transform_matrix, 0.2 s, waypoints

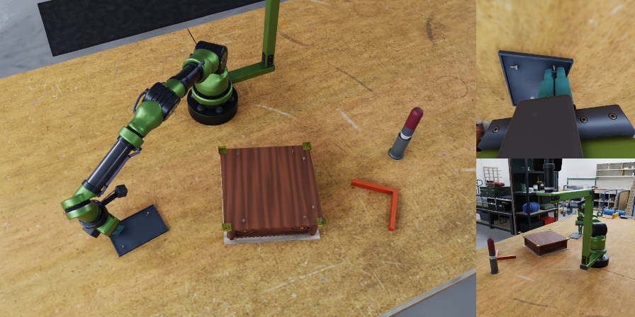R 322 -417 18, -14 24 -96, -87 -49 1, 6. Camera 943 -341 1097, -53 24 -81, 41 91 1
matrix: 0.473 -0.869 -0.141 0.322 -0.837 -0.494 0.236 -0.417 -0.275 0.007 -0.962 0.018; gripper: 0.006

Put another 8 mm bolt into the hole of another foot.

matrix: 0.463 -0.875 -0.140 0.321 -0.842 -0.484 0.238 -0.416 -0.276 0.008 -0.961 0.021; gripper: 0.000
